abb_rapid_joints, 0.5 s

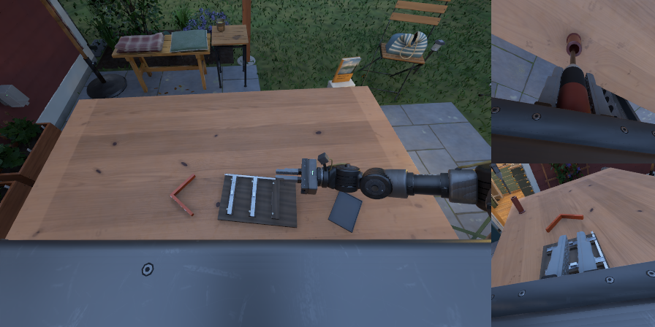R joints 52 53 -107 107 11 21 -134, 407 -116 181, 17 96 -21, 99 -17 0, 13. L joints 81 119 -95 136 -77 -7 -54, 139 559 251, 1 0 -100, 34 -94 0, 31. Torso joints 843. Base. Head 0 60. Camera 116 0 762, 50 0 -87, 0 -100 0
T_ROB_R: MoveAbsJ [51.8,52.8,-106.7,107.1,10.6,20.7,-134.0], vmax, fine, tool0;
T_ROB_R: g_MoveTo 13.0;
T_ROB_L: MoveAbsJ [80.5,118.9,-95.3,136.4,-76.9,-6.9,-53.9], vmax, fine, tool0;
T_ROB_L: g_MoveTo 31.4;
Set_torso [843.0];
Set_base [0.0,0.0,0.0];
Set_head [-0.1,60.0];

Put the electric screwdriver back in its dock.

T_ROB_R: MoveAbsJ [51.7,52.7,-106.8,106.9,10.7,20.9,-134.1], vmax, fine, tool0;
T_ROB_L: MoveAbsJ [79.3,115.7,-104.7,132.8,-68.2,-13.0,-55.9], vmax, fine, tool0;
T_ROB_L: g_MoveTo 10.4;
Set_torso [843.9];
Set_head [0.0,60.0];
